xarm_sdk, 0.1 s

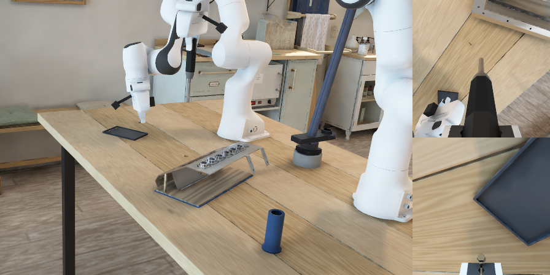R 441 -444 77, -6 24 -97, -31 -93 -21, 2. L 411 -180 395, 0 0 -100, 77 64 0, 28. Camera 1229 1119 595, -54 -78 -31, -83 55 8
right.set_servo_cartesian([440.7, -444.1, 76.9, -167.7, 7.6, -16.5])
right.set_gripper_position(17)
left.set_servo_cartesian([410.6, -180.3, 394.9, -179.8, 0.2, 129.5])
left.set_gripper_position(296)

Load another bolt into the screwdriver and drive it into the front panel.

right.set_servo_cartesian([445.3, -425.9, 84.7, -167.8, 16.1, -37.1])
right.set_gripper_position(0)
left.set_servo_cartesian([410.5, -180.3, 395.5, -179.8, 0.2, 129.5])
left.set_gripper_position(0)
